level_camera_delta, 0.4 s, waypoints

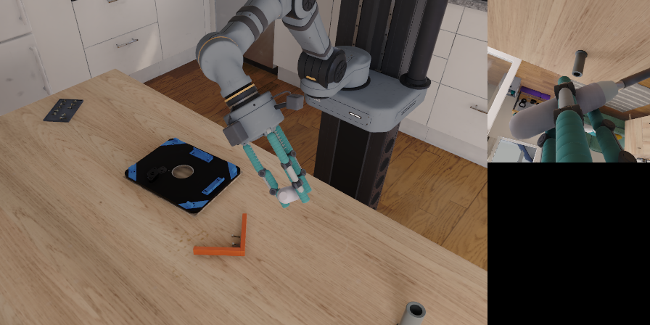R 100 577 599, 50 75 -45, -24 61 76, 45. Base. Camera 1651, 0 64 77, 100 0 0

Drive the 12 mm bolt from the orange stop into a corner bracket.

R408502539531547500486 B500500500
